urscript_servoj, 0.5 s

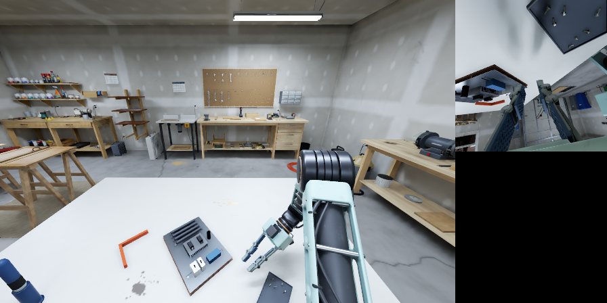R joints 12 43 -7 106 41 76 16, 401 49 99, -30 71 -64, -90 -44 -7, 28. Torso joints 304. Base. Camera 13 135 718, 93 0 -37, 0 -100 0
servoj([0.2180, 0.7464, -0.1272, 1.8570, 0.7155, 1.3236, 0.2747])
rq_move(203)
set_torso([0.304])
set_base([0.000, 0.000, 0.0000])

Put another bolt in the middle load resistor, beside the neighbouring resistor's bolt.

servoj([0.4708, 1.0104, -0.1618, 1.6177, 0.6134, 1.6551, 0.1638])
set_base([0.000, 0.000, -0.0001])
